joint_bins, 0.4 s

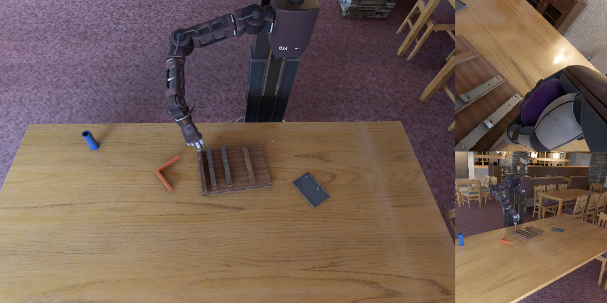R joints 56 78 -74 79 120 -42 -37, 470 -403 180, -5 18 -98, 92 38 3, 19, tips 18 23 104, 20 52 105, 4 56 104, -8 36 47, -18 35 43. Torso joints 729. Base. Camera 1132 -330 1180, -52 4 -85, 4 100 2

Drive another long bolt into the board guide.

128 127 128 127 128 127 129 11 128 128 128 128 128 128 128 128 128 128 128 128 128 128 128 128 128 128 128
